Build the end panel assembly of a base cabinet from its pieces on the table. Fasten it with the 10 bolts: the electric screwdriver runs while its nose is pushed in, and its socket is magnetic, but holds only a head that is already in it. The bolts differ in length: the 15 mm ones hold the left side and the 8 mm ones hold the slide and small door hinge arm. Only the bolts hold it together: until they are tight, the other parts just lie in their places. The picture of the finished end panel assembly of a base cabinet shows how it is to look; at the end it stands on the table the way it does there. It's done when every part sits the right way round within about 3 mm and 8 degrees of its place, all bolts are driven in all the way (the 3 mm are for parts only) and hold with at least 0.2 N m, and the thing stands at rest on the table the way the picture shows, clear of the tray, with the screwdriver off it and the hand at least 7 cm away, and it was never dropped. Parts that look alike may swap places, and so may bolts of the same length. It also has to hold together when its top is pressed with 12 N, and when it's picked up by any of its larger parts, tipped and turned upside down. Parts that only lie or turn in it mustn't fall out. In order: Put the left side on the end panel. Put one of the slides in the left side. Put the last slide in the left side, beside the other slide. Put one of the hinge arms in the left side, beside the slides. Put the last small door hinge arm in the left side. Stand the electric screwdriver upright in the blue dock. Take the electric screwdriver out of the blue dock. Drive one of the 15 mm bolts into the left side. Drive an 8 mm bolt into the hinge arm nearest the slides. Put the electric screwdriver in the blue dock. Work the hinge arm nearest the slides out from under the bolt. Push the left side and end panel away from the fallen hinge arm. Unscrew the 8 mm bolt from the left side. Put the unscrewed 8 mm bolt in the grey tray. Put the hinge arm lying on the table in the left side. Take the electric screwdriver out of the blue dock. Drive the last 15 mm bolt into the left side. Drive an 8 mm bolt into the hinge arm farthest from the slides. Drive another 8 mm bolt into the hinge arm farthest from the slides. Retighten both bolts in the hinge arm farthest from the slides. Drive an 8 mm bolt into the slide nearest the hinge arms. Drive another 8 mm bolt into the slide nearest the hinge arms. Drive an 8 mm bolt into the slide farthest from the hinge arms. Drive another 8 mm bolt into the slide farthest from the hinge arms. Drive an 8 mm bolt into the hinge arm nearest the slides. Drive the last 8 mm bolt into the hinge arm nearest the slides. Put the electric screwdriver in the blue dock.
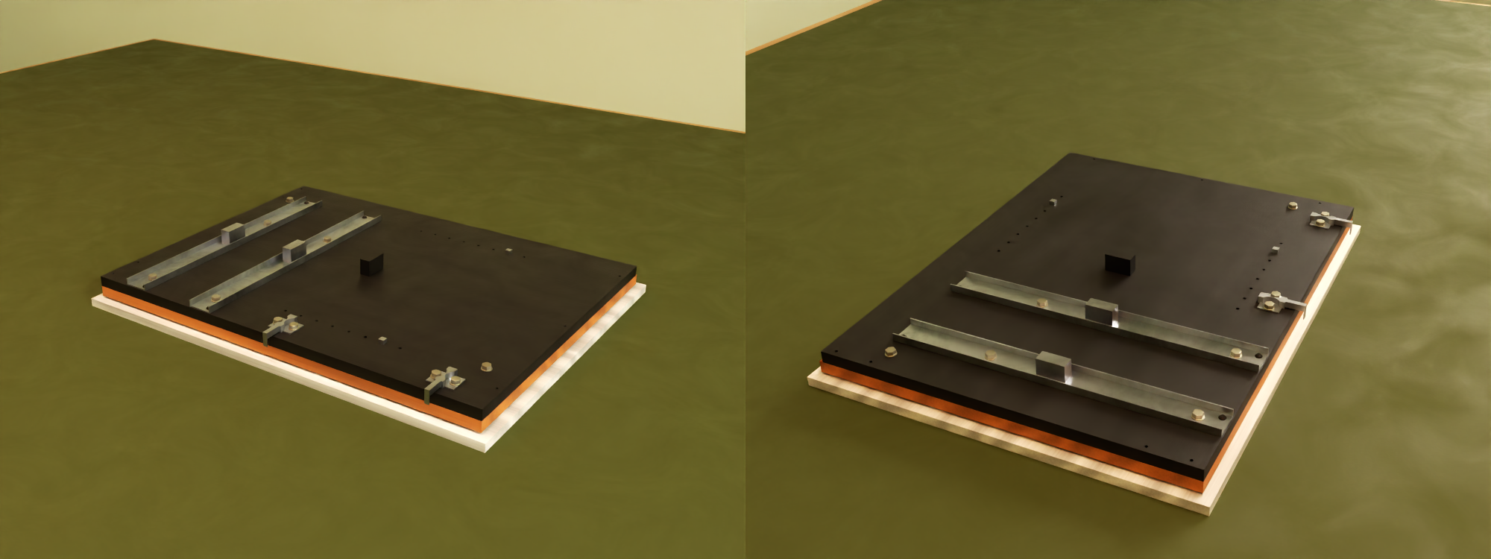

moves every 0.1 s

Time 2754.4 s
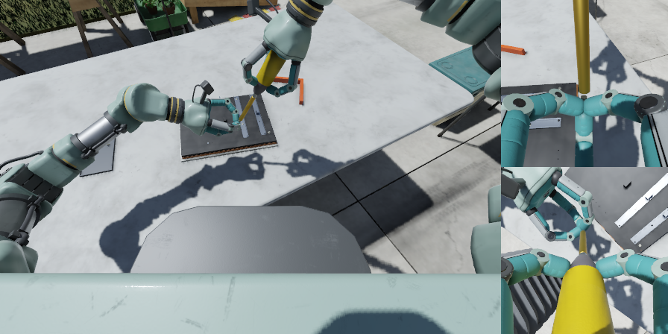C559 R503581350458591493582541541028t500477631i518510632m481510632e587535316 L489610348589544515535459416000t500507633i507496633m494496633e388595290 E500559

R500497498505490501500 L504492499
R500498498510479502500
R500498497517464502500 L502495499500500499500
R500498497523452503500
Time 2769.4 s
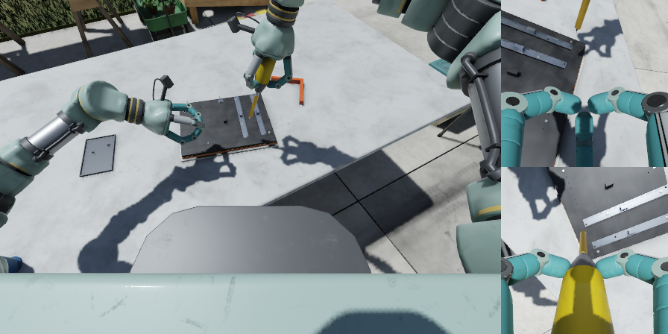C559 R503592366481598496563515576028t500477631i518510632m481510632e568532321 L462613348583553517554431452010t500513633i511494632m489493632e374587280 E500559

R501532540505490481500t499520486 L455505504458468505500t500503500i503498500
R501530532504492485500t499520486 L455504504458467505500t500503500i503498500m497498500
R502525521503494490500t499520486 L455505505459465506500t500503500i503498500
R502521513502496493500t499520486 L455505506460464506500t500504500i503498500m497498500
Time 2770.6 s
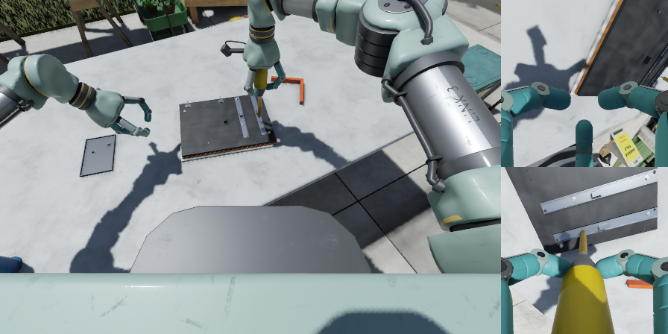C559 R504607380502600500556499583028t500477631i518510632m481510632e547539324 L420621354552584515524469592031t500524633i520488632m480488632e367572278 E500559

Rt499520486 L455506505474454506500t500503500
Rt499520486 L456506505476453506500t500503500i503498500m497499500
Rt499520486 L457506505478452506500t500502500
Rt499521486 L457505506479451507500t500503500i503498500m497499500
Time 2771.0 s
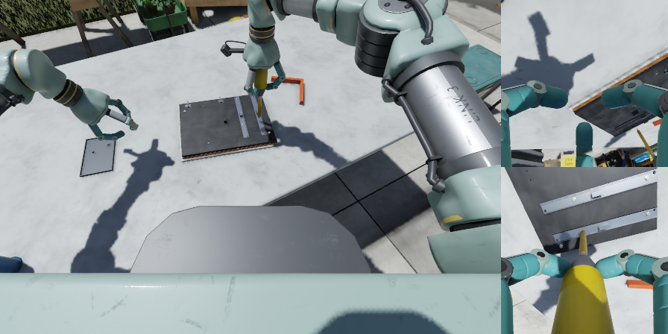C559 R504607380502600500556499583028t500477631i518510632m481510632e547539324 L407623355541590514484492598037t500527633i523487633m477487632e366569278 E500559

Rt499521486 L457505506481450507500
Rt499520486 L457505507483450507500t500502500i502499500m498499500
Rt499520486 L459507506485451507500
Rt499520486 L461510505487453507500
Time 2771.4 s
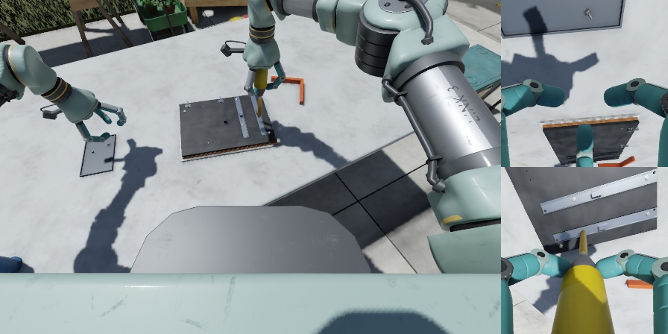C559 R504607380502600500556499583028t500477631i518510632m481510632e547539324 L392626358526596513432508573043t500529632i526485633m475486632e367568280 E500559

Rt499521486 L466516504490459506500
Rt499521486 L472521504492467505500
Rt499520486 L480526502495477504500
Rt499520486i479488483 L488526501497485503500
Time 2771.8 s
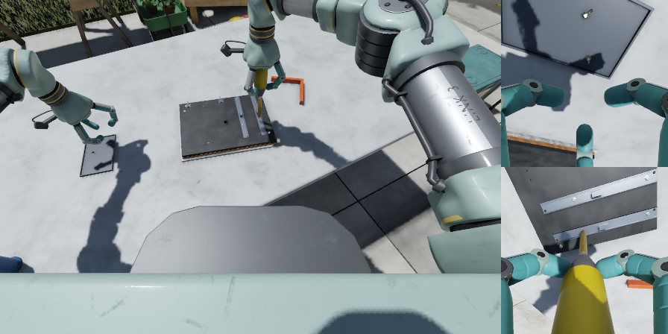C559 R504607380502600500556499583028t500477631i518510632m481510632e547539324 L383631359516598511411510544043t500530632i526485633m474485632e369570282 E500559

Rt499520486 L493523499
Rt499521486 L497517499499496501500
Rt499521486m526482475 L500510498
Rt499521486
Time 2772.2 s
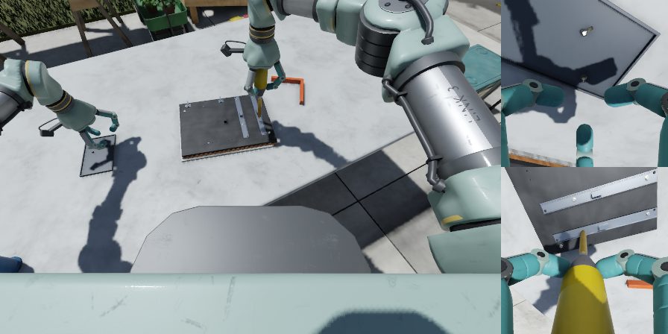C559 R504607380502600500556499583028t500477631i518510632m481510632e547539324 L380638360514599510407509534043t500530632i526485633m474485632e370573283 E500559

Rt499521486
Rt499520486m526482476
Rt499520486
Rt499521486
Rt499521486m526482475
Rt499521486
Rt499521486
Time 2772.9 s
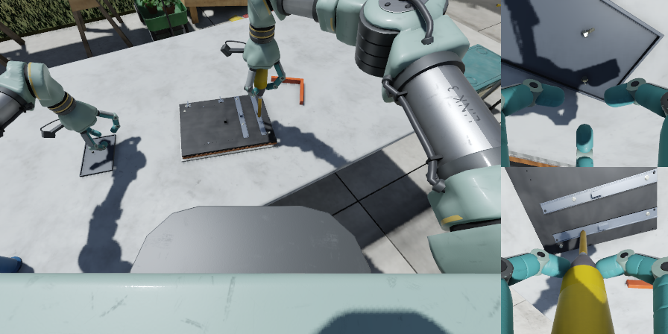C559 R504607380502600500556499583028t500477631i518510632m481510632e547539324 L380639359513599510406509534043t500530632i526485633m474485632e370573283 E500559

Rt499520486m526482476
Rt499520486
Rt499521486
Rt499521486m526482475
Rt499521486
Rt499521486
Rt499521486m526482476
Rt499520486
Rt499521486
Rt499521486
Rt499521486
Rt499521486
Rt499521486
Rt499521486
Rt499521486
Rt499521486
Rt499521486
Rt499521486
Rt499521486
Rt499521486
Rt499521486
Rt499521486
Rt499521486
Rt499521486
Rt499521486
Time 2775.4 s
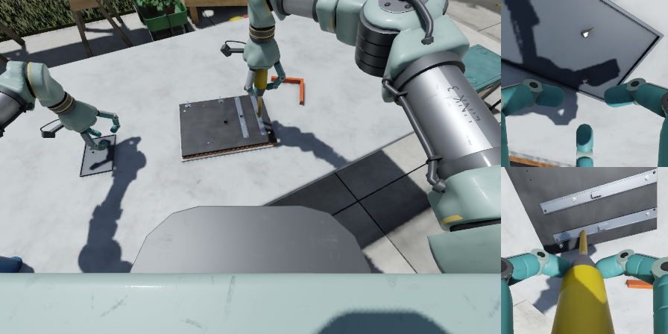C559 R504607380502600500556499583028t500477631i518510632m481510632e547539324 L380639359513599510406509534043t500530632i526485633m474485632e370573283 E500559

Rt499521486
Rt499521486
Rt499521486
Rt499521486
Rt499521486
Rt499521486
R502500498t499521486
R503503497t499521486
R504505497500500501500t499521486
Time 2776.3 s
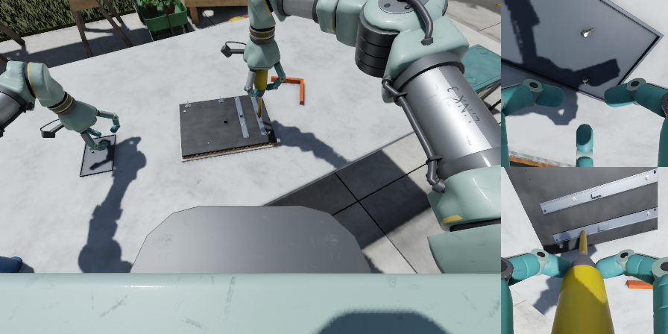C559 R504608380502600500556499583028t500477631i518510632m481510632e547539324 L380639359513599510406509534043t500530632i526485633m474485632e370573283 E500559

R504506498t499521486
R504505498t499521486
R504504498t499521486
R503504498t499521486
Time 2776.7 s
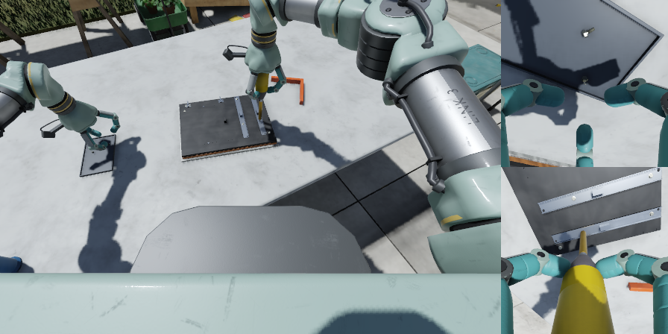C559 R505611380501600500556499583028t500477631i518510632m481510632e548541324 L380639359513599510406509534043t500530632i526485633m474485632e370573283 E500559

R503503498t499521486
R502502498t499521486
R502501498t499521486
Rt499521486
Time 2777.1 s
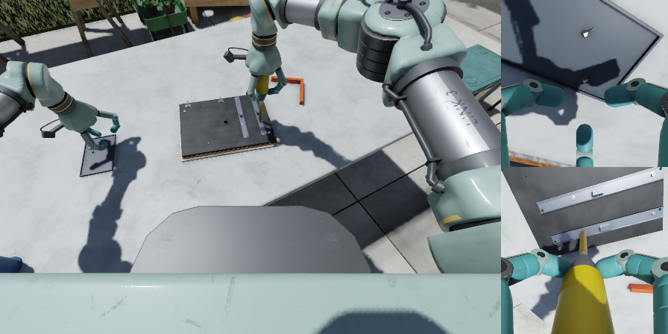C559 R505612380501600500556499583028t500477631i518510632m481510632e549542324 L380639359513599510406509534043t500530632i526485633m474485632e370573283 E500559

R501499498t499521486
Rt499521486
R501498498t499521486
Rt499521486
Rt499521486
Rt499521486
Rt499521486
Rt499521486
Rt499521486
Rt499521486
Rt499521486
Rt499521486
Rt499521486
Rt499521486
Rt499521486
Rt499521486
Rt499521486
Rt499521486
Rt499521486
Rt499521486
Rt499521486
Rt499521486
Rt499521486
Rt499521486
R501498498t499521486
R501501498t499521486
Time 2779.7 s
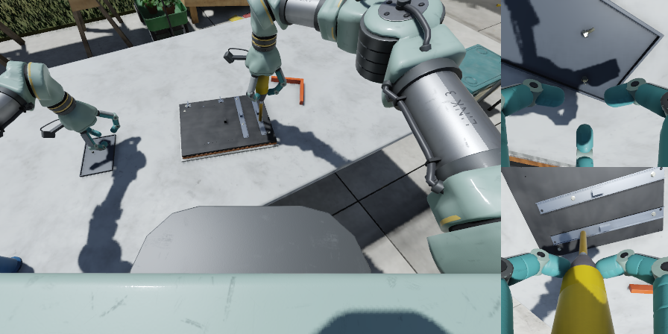C559 R505612380501600500556499583028t500477631i518510632m481510632e549542324 L380639359513599510406509534043t500530632i526485633m474485632e370573283 E500559

R501504497t499521486
R501506497t499521486
R501508497t499520486
Rt499521486
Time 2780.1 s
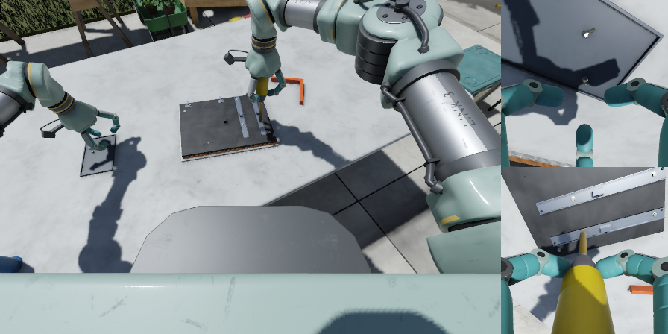C559 R505613380501600501556499583028t500477631i518510631m481510632e548543324 L380639360513599510406509534043t500530632i526485633m474485632e370573283 E500559

R501505498t499521486
Rt499520487m525482477
Rt499520487
R501504497t499520487
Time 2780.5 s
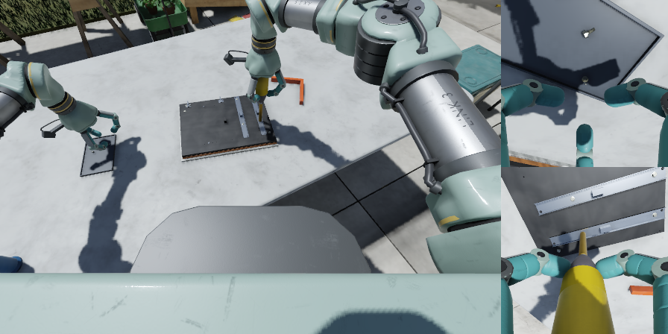C559 R505614380501600501556499583028t500477631i518510631m481510632e548543325 L380639360513599510406509534043t500530632i526485633m474485632e370573283 E500559

R502505497t499520487
Rt499520487
hold
R502505498t499520487
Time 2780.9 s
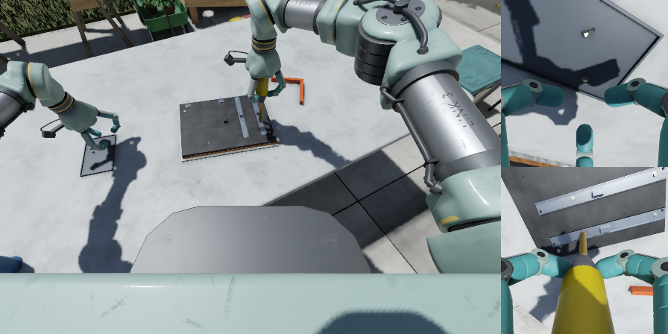C559 R505614380501600501556499583028t500477631i518510631m481510632e548543325 L380639360513599510406509534043t500530632i526485633m474485632e370573283 E500559

R502505499t499520487
R501505499t499520487
R500505498t499520487
hold
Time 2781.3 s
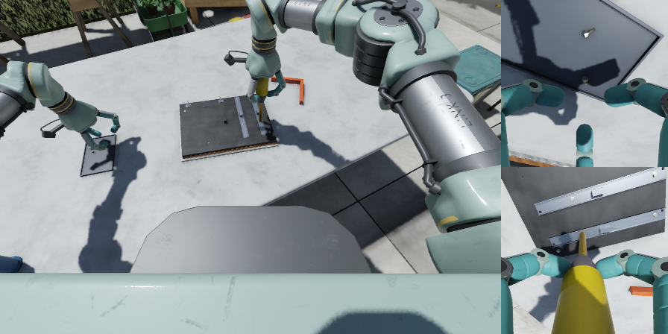C559 R505614380501600500556499583028t500477631i518510631m481510631e548543325 L380639360513599510406509534043t500530632i526485633m474485632e370573283 E500559

R500505497t499520487
R501505497t499520487
R502505497t499520487
Rt499520487m525483478
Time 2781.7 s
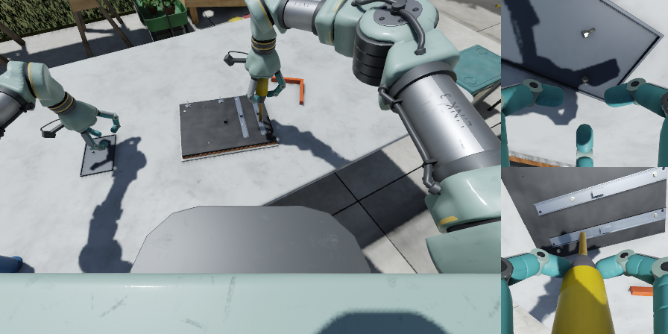C559 R505614380501600501556499583028t500477631i518510631m481510631e548543325 L380639360513599510406509534043t500530632i526485633m474485632e370573283 E500559

Rt499520487
Rt499520487m525483477
R501505497t499520487
Rt499520487
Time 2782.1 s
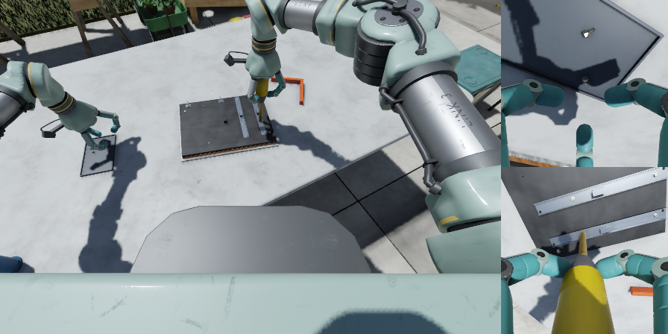C559 R505614380501600501556499583028t500477631i518510631m481510631e548544325 L380639360513599510406509534043t500530632i526485633m474485632e370573283 E500559

R501505498t499520487
Rt499520487
R501506498t499520487
Rt499520487
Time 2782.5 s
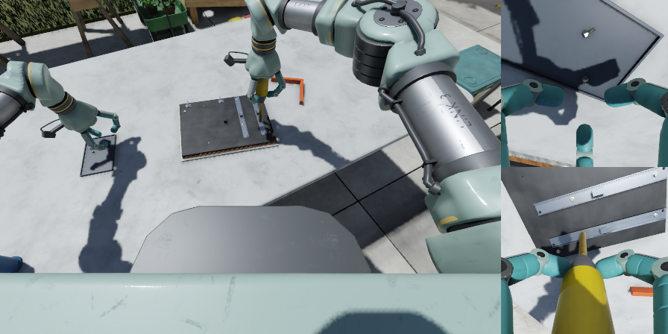C559 R505615380501600501556499583028t500477631i518510631m481510631e548544325 L380639360513599510406509534043t500530632i526485633m474485632e370573283 E500559

Rt499520487m525483478
Rt499520487
Rt499520487
Rt499520487i477491484m525479475
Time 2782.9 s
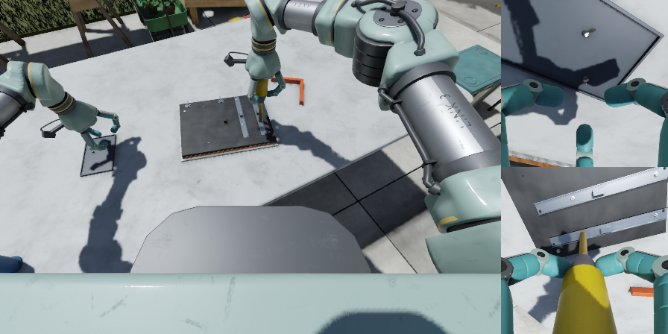C559 R505615380501600501555499583028t500477631i520508631m483512631e548544325 L380639360513599510406509534043t500530632i526485633m474485632e370573284 E500559

R501505498t499520487m524480476
Rt499520487m523480477
Rt499520487m523480478
Rt499520487
R501506497t499520487
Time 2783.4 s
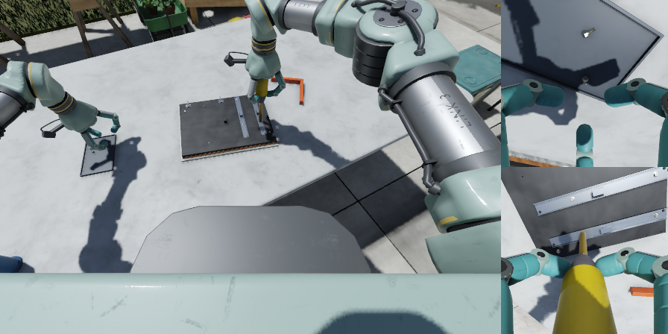C559 R505615380501600501556499583028t500477631i520509631m482511631e548544325 L380639360513599510406509534043t500530632i526485633m474485632e370573283 E500559

Rt499520487m523480477
R501505497t499520487i477491483
Rt499520487m523480478
Rt499520487
Rt499520487
Rt499520487
Rt499520487i477491484m522480479
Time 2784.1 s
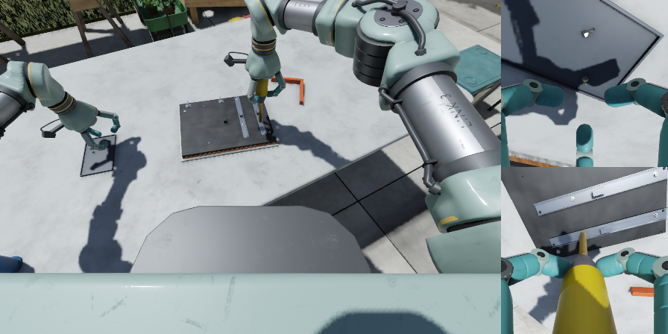C559 R505615380501600501556499583028t500477631i519509631m482511631e548544325 L380639360513599510406509534043t500530632i526485633m474485632e370573283 E500559

hold
Rm522480478e491498499
hold
R501503498
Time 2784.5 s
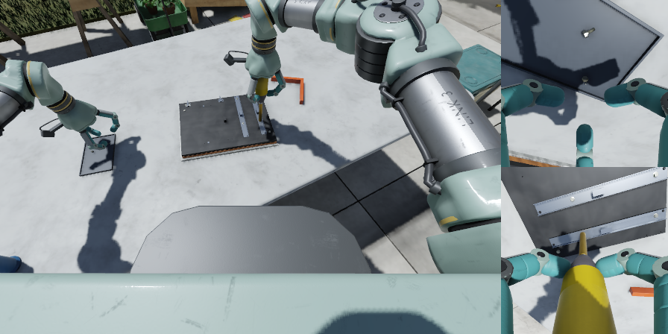C559 R505614380501600501556499583028t500477631i519509631m482511631e547542324 L380638360513599510406509534043t500530632i526485633m474485632e370573283 E500559

R501489498
R501472499i477491484
R501468499
R501469499i477491483m524480476
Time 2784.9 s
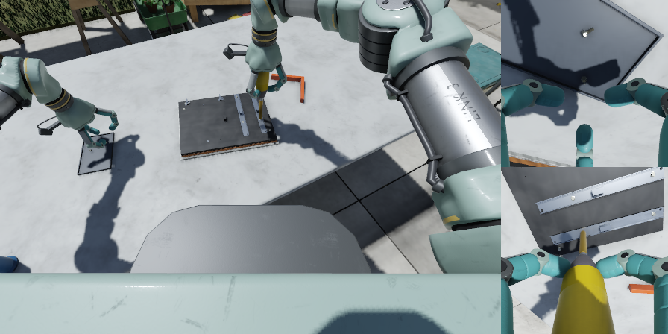C559 R509608382501600500556499583028t500477631i518510631m481510632e550537325 L384637362513599510406509534043t500530632i526485633m474485632e373572285 E500559

Rm524480477
R501490496m524481478
hold
hold
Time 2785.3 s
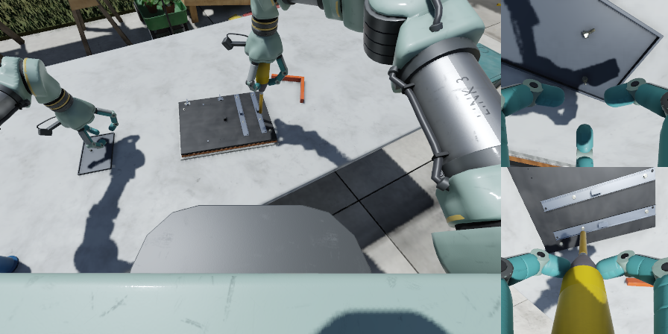C559 R509604382501600500555499583028t500477631i518511631m480510632e551534325 L384637361513599510406509534043t500530632i526485633m474485632e373572285 E500559

hold
L501498499
hold
hold
Ri479489483
Rt499521486
Rt499521486
Rt499521486
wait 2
Rm525482477
hold
Rt499521486
hold
Rt499521486
Rt499521486
Rt499521486
Rt499521486i479489484
Rt499521486
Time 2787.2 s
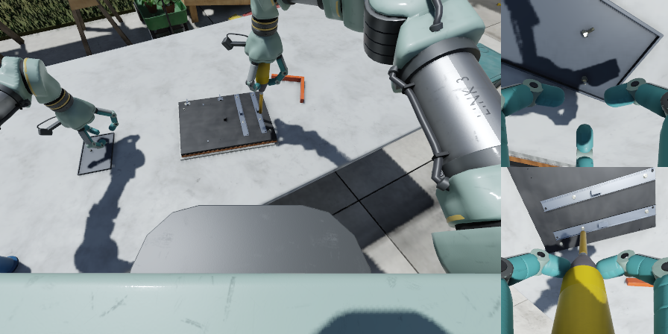C559 R509604382501600500556499583028t500477631i518510631m480510632e551534325 L384637361513599510406509534043t500530632i526485633m474485632e373572285 E500559

Rt499521486
Rt499521486
Rt499521486
Rt499521486
Rt499521486
Rt499521486
Rt499521486
Rt499521486
Rt499521486m525483477
Rt499521486
Rt499520486i479488484
Rt499520486
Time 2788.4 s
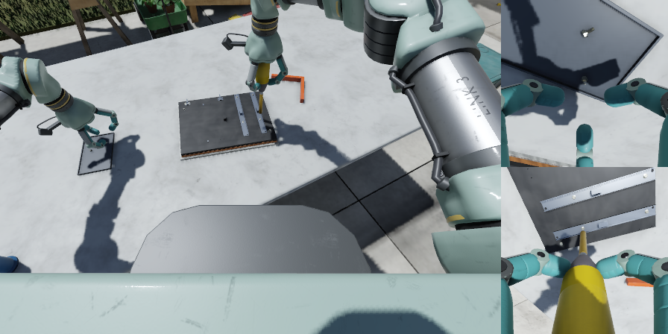C559 R509604382501600500556499583028t500477631i518510631m481510632e551534325 L384637361513599510406509534043t500530632i526485633m474485632e373572285 E500559

Rt499520486m526482476
Rt499521486
Rt499521486
Rt499521486
Rt499521486
Rt499521486
Rt499521486
Rt499521486
Rt499521486
Rt499521486
Rt499521486
Rt499521486
Rt499521486
Rt499521486
Rt499521486
Rt499521486
Rt499521486
Rt499521486
Rt499521486
Rt499521486
Rt499521486
Rt499521486
Rt499521486
Rt499521486
Rt499521486
Rt499521486
Rt499521486
Rt499521486
Rt499521486
Rt499521486
Rt499521486
Rt499521486
Rt499521486
Rt499521486
Rt499521486
Rt499521486
Rt499521486
Rt499521486
Rt499521486
Rt499521486
Rt499521486
Rt499521486
Rt499521486
Rt499521486
Rt499521486
Rt499521486
Rt499521486
Rt499520486
Rt499520486
Rt499521486
Rt499521486
Rt499521486
Rt499521486
Rt499521486
Rt499521486
Rt499520486
Rt499520486
Rt499521486
Rt499521486
Rt499521486
Rt499520486
Rt499520486
Rt499521486
Rt499521486
Rt499521486
Rt499520486
Rt499520486
Rt499521486
Rt499521486
Rt499521486
Rt499520486
Rt499520486
Rt499521486
Rt499521486
Rt499521486
Rt499520486
Rt499520486
Rt499521486
Rt499521486
Rt499521486
Rt499520486
Rt499520486
Rt499521486
Rt499521486
Rt499521486
Rt499520486
Rt499520486
Rt499520486
Rt499521486
Rt499521486m526483475
Rt499521486
Rt499520486
Rt499520486i479488483
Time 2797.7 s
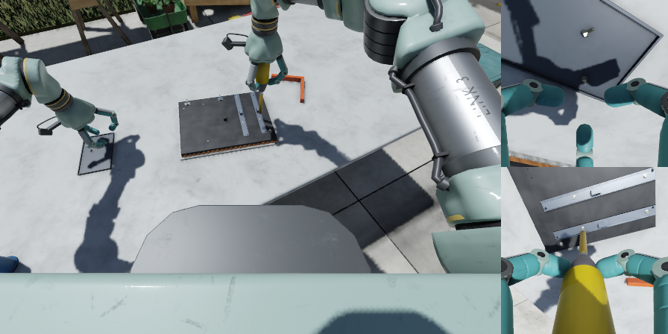C559 R509604382501600500556499583028t500477631i518510632m481511632e551534325 L384637361513599510406509534043t500530632i526485633m474485632e373572285 E500559

Rt499520486m526482475
Rt499520486
Rt499521486
Rt499521486
Rt499521486
Rt499520486
Rt499520486
Rt499520486
Rt499521486
Rt499521486
Rt499521486
Rt499520486
Rt499520486
Rt499521486
Rt499521486
Rt499521486
Rt499520486
Rt499520486
Rt499521486
Rt499521486
Rt499521486
Rt499520486
Rt499520486
Rt499521486
Rt499521486
Rt499521486
Rt499520486
Rt499520486
Rt499521486
Rt499521486
Rt499521486
Rt499520486
Rt499520486
Rt499521486
Rt499521486
Rt499521486 Lt500495500i496502500m504502500
Rt499520486 L501499499501499500500
Rt499520486 L501500499501498500500t500494500i491505500m509505500
Rt499521486 L501502498501497500500t500496500i496503500m504502500
